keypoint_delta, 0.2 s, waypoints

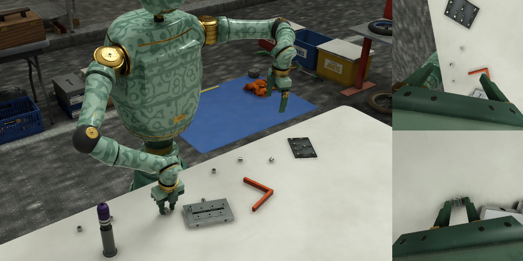R -121 1113 1219, -9 99 13, 83 0 56, 32. L 298 840 1527, -6 100 6, 29 8 -95, 110. Base. Camera 1132, -1 54 84, 100 1 0

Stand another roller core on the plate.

R484496522526502461526503461 L500500500 B500500500
